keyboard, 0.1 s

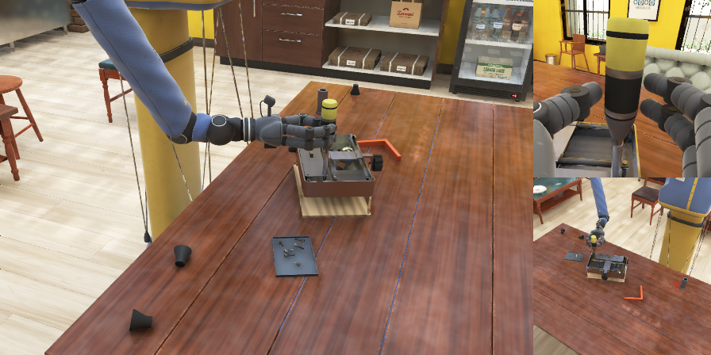R 149 517 1188, 100 1 6, 6 -1 -100, 42, tips 0 -33 177, 15 32 178, -15 32 178. Base. Camera 757, 0 48 87, 100 -1 0

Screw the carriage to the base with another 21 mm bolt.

> x3 thumb 0 3 0 index 0 -2 0 middle 0 -2 0
